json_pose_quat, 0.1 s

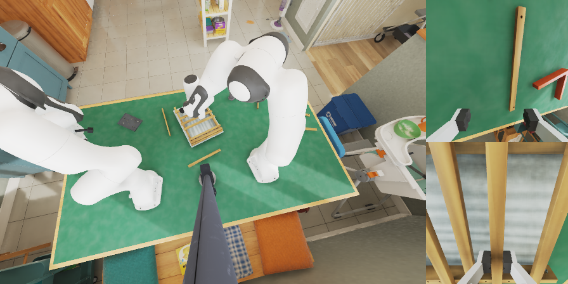R 460 -15 58, 0 0 -100, 96 27 0, 14. L 356 703 72, -38 -9 -92, -90 -21 39, 70. Camera -105 -11 887, 35 -7 -93, -21 -98 0
{"right": {"position": [0.460, -0.015, 0.058], "rotation": [0.001, 0.603, 0.798, 0.000], "gripper": 0.014}, "left": {"position": [0.356, 0.703, 0.072], "rotation": [0.158, 0.768, -0.609, -0.123], "gripper": 0.070}}

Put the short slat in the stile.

{"right": {"position": [0.460, -0.015, 0.056], "gripper": 0.000}, "left": {"position": [0.357, 0.703, 0.072]}}
